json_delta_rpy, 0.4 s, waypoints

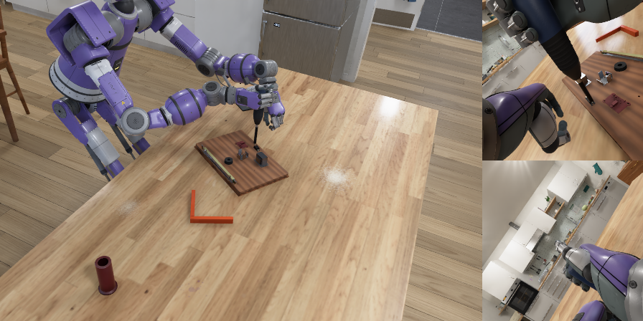R 668 68 1009, 63 77 8, 77 -63 2, 0, tips 65 95 80, 22 45 82, 5 42 80, -11 39 78. L 661 96 833, 0 0 -100, -76 64 0, 2, tips 18 -35 107, 18 -59 108, 6 -43 74, -10 -40 66. Base. Camera 1054 -1205 1717, -28 74 -62, 91 41 8

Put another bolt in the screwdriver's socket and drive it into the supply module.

{"right": {"position": {"x": 0.2, "y": 1.0, "z": -3.7}, "rotation": {"roll": -0.3, "pitch": 0.2, "yaw": 0.0}, "thumb": {"thumb_x": -1.2, "thumb_y": 0.5, "thumb_z": 0.1}, "index": {"index_x": -0.1, "index_y": 0.9, "index_z": -4.7}, "middle": {"middle_x": 0.1, "middle_y": 0.6, "middle_z": -4.7}, "ring": {"ring_x": -0.1, "ring_y": 0.4, "ring_z": -3.6}}, "left": {"position": {"x": -0.2, "y": 0.0, "z": 0.2}, "thumb": {"thumb_x": 0.0, "thumb_y": -0.1, "thumb_z": 0.0}, "index": {"index_x": 0.4, "index_y": 0.2, "index_z": -0.4}, "middle": {"middle_x": 0.0, "middle_y": -0.1, "middle_z": 0.2}, "ring": {"ring_x": 0.0, "ring_y": 0.0, "ring_z": 0.1}}, "base": {"forward": -0.1, "left": -0.1, "turn_left": 0.0}}
